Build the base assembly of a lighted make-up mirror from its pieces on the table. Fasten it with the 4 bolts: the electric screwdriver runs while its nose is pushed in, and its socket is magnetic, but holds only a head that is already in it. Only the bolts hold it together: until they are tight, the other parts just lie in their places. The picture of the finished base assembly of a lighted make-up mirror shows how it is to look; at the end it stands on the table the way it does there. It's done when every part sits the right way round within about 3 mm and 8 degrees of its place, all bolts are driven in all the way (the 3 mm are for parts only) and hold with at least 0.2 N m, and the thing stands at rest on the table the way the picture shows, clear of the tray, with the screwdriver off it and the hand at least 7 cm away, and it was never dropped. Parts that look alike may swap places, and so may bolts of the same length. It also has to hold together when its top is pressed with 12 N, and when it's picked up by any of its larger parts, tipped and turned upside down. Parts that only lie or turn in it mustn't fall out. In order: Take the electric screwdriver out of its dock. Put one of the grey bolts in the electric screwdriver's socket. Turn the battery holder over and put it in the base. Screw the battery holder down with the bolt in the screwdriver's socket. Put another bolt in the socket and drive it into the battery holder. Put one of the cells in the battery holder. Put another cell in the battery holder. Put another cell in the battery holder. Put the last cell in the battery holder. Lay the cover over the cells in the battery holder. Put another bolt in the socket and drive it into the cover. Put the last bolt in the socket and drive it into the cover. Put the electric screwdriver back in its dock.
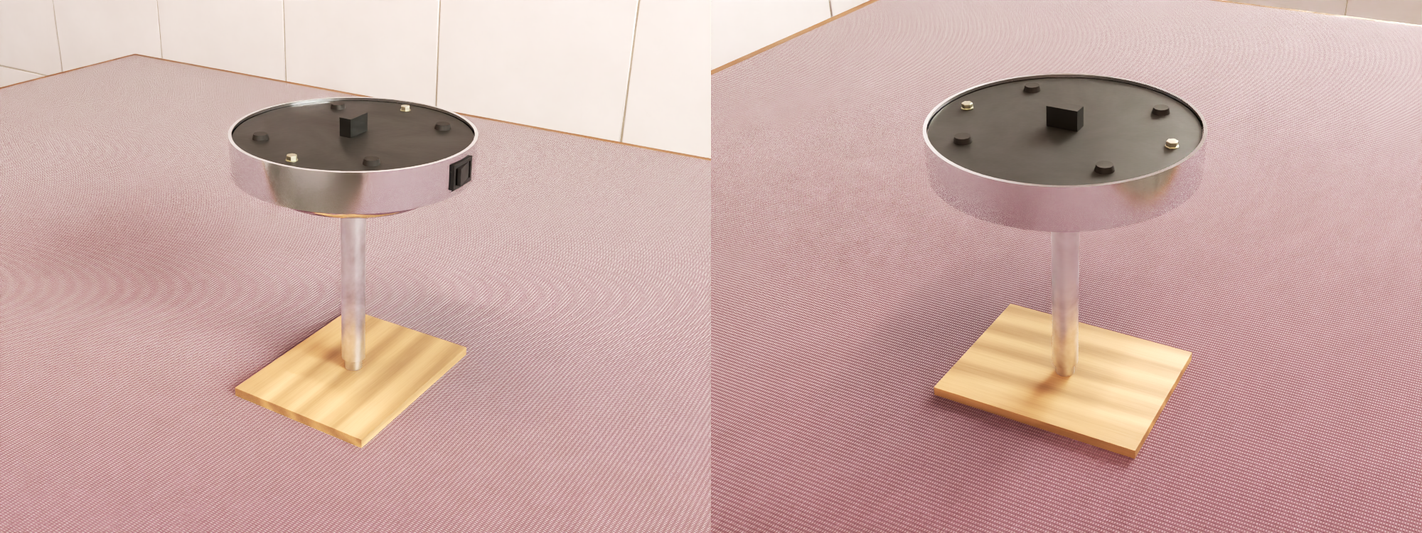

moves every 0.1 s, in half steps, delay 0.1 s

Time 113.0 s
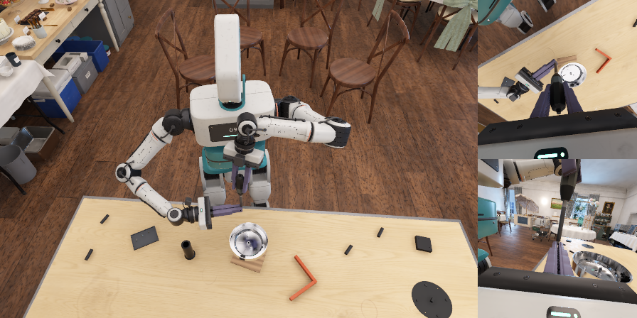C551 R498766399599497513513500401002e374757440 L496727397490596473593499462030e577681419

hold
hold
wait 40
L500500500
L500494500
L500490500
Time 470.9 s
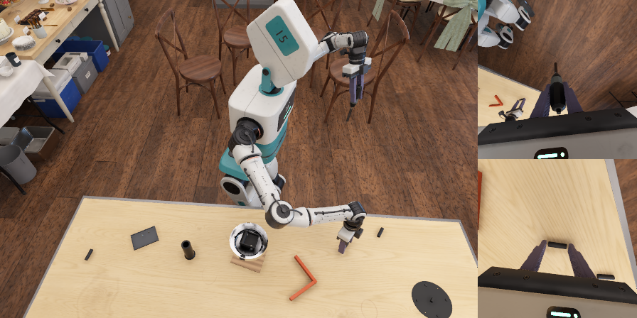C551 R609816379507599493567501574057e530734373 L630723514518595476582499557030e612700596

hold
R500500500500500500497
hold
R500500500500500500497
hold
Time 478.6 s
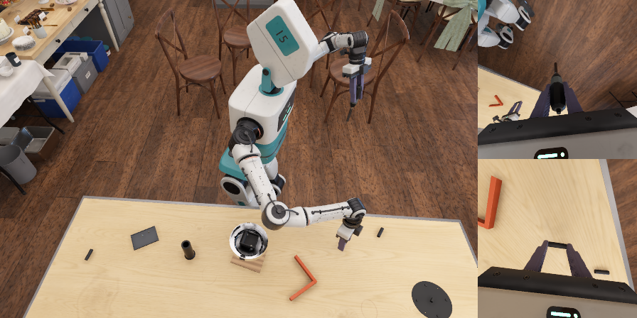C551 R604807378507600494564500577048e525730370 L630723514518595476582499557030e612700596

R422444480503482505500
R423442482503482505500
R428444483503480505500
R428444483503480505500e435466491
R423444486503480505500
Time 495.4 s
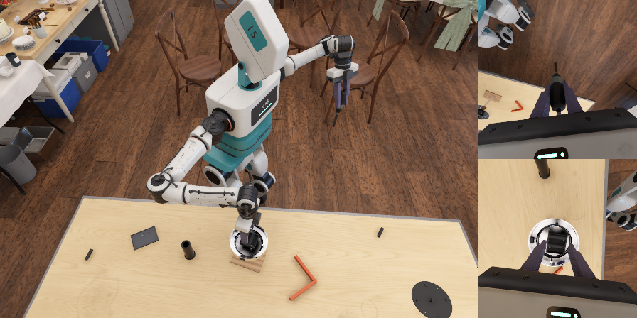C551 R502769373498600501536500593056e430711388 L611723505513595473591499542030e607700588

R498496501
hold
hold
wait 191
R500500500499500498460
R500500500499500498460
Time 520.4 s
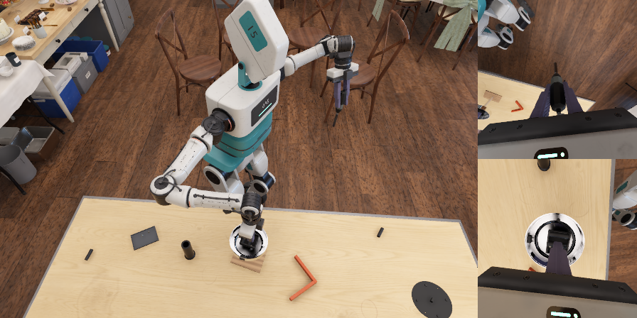C551 R505777371499600500536500593000e432713387 L611723505513595473591499542030e607700588

R497500502
R495502503
R494502501
R494502501
R494502501
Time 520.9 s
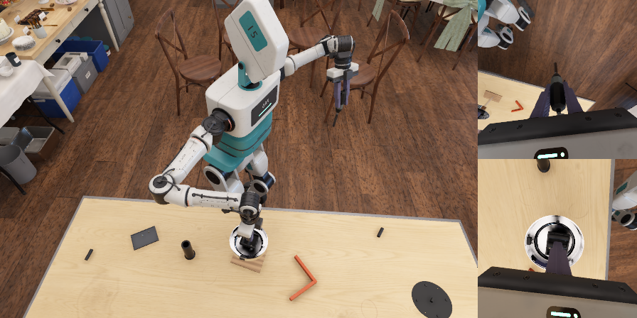C551 R504777372499600500536500593000e431712388 L611723505513595473591499542030e607700588

R494502501
R496502500
hold
hold
hold
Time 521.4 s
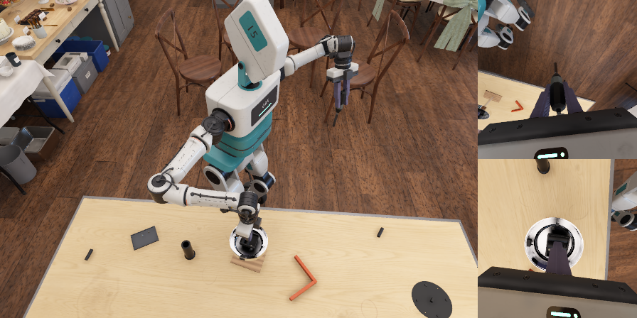C551 R503777372499600501536500593000e430712388 L611723505513595473591499542030e607700588

hold
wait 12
R499500498
R499498498
R500498500
R501496502
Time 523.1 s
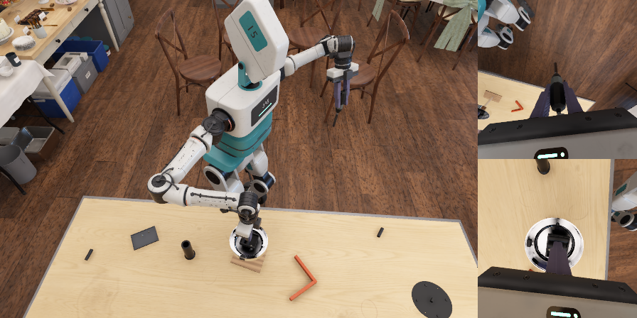C551 R503777372499600501536500593000e430712388 L611723505513595473591499542030e607700588

R503492501
R506490499
R512490493
R518492491
R519494493
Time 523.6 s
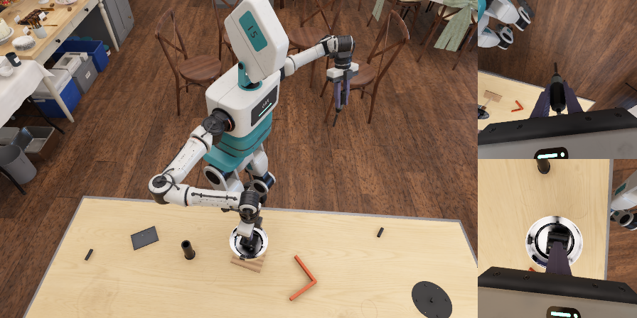C551 R504775372499600501536500593000e432712387 L611723505513595473591499542030e607700588

R517496497
R509496499
hold
hold
hold
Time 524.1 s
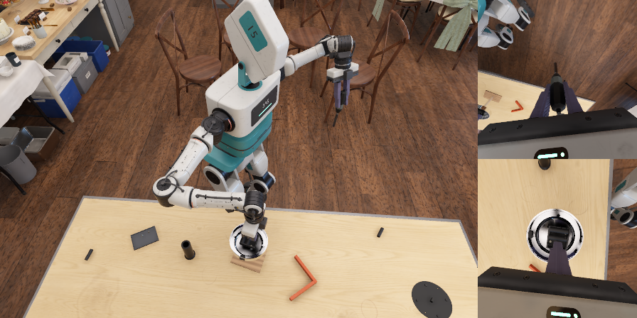C551 R508774371499600500536500593000e435713386 L611723505513595473591499542030e608700588

R500502500
hold
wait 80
R496506500
R489512502
R492514503
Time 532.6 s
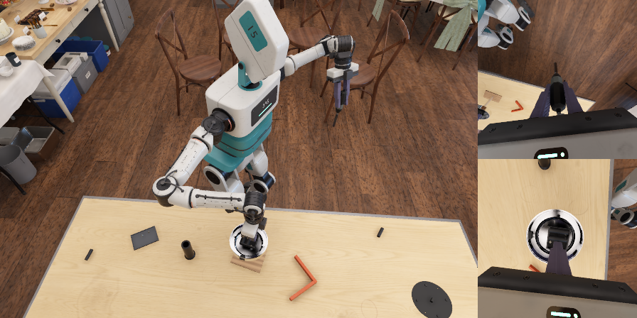C551 R507775371498600500536500593000e435713386 L611723505513595473591499542030e607700588

R498510501
R500508500
R497506499
hold
hold
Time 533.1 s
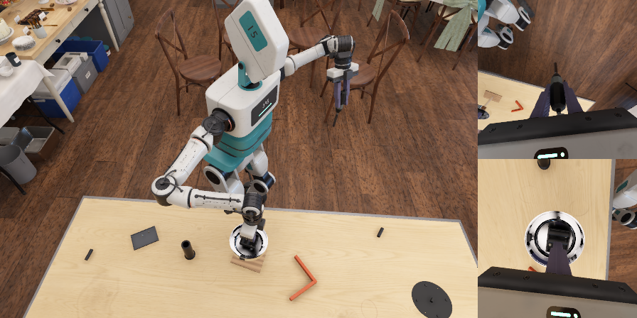C551 R506777371499600501536500593000e433713386 L611723505513595473591499542030e607700588

hold
hold
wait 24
R496502500
R492502503
R492502503
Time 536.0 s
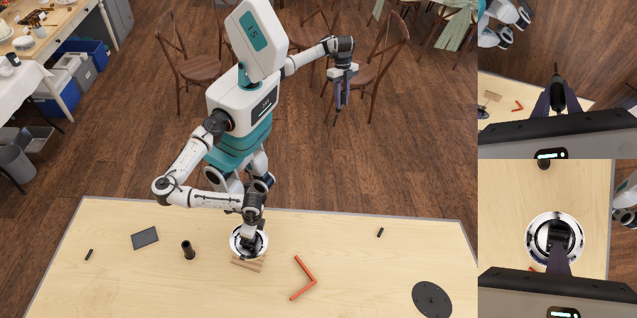C551 R506777371499600501536500593000e433713387 L611723505513595473591499542030e607700588

R494502501
R496502500
R494502501
R494502501
R494502501
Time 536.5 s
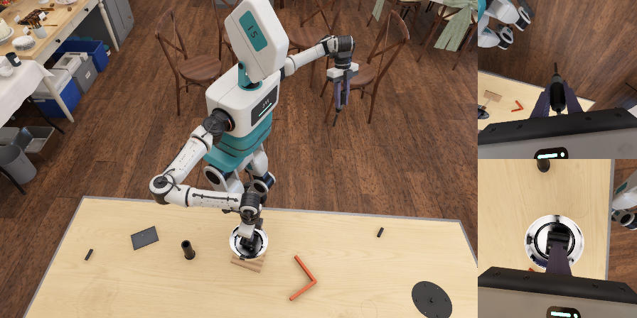C551 R504777372499600501536500593000e431712388 L611723505513595473591499542030e607700588

R494502501
R494502501
R494502501
hold
R497502499
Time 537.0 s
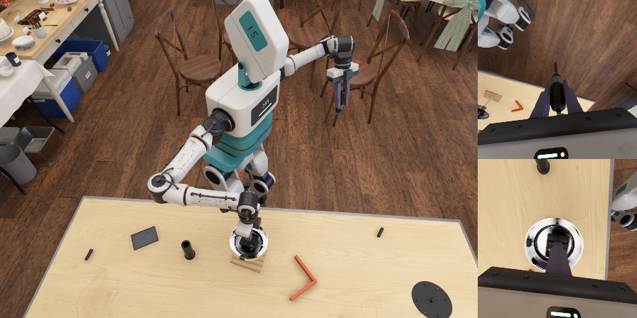C551 R503777372499600501536500593000e430712388 L611723505513595473591499542030e607700588

hold
hold
hold
hold
hold
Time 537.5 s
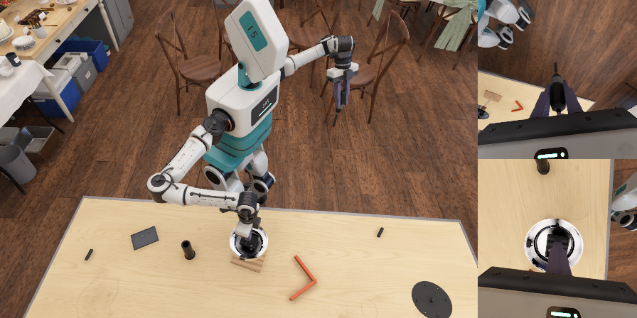C551 R502777372499600501536500593000e430712389 L611723505513595473591499542030e607700588

hold
hold
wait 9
R499500498
hold
R500498500
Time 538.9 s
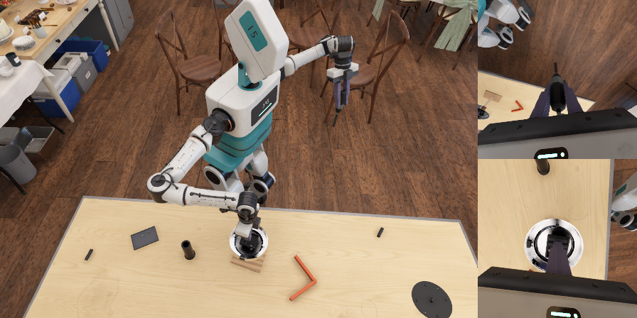C551 R502777372499600501536500593000e430712389 L611723505513595473591499542030e607700588

R500494500
R502490499
R508490497
R517492494
R522494491
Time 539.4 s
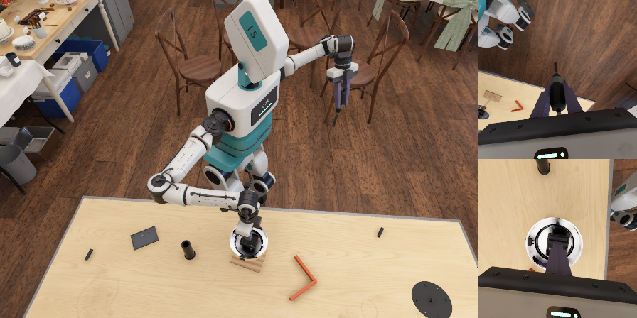C551 R503775372499600500536500593000e430712388 L611723505513595473591499542030e607700588

R521494492
R516496495
hold
hold
hold
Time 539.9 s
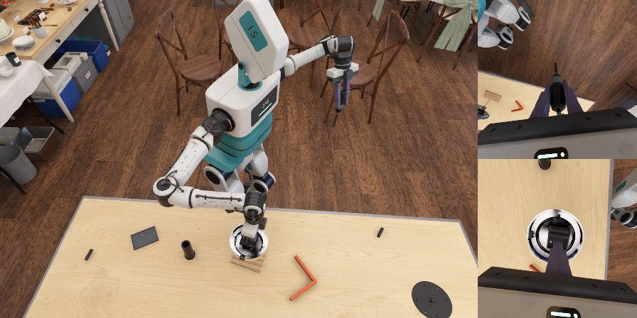C551 R507774370499600500536500593000e435713386 L611723505513595473591499542030e608700588

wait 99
R499492498
R497474499
R507462500500502500500
R530468503500506500500
R554484504500512500500e555504478
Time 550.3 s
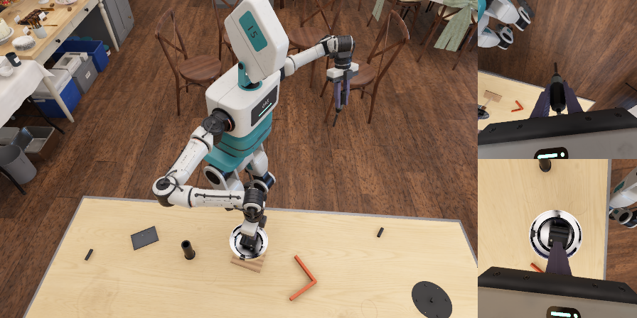C551 R508769370499600500536500593000e436713385 L610723505513595473591499542030e608700588

R572500502500518500500
R581516501500522500500
R583532505500522500500
R580542504500522500500e573514488
R575552503499522498500
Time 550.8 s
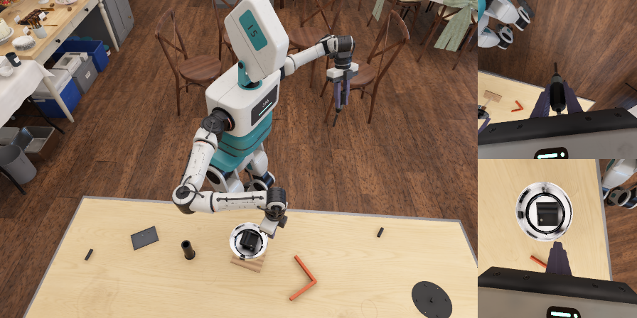C551 R527771371498600501551500586000e454716380 L611723505513595473591499542030e607700588

R574556501499522498500
R577560499499522498500
R581560497499522498500
R581560497499522498500
R578560501499522498500
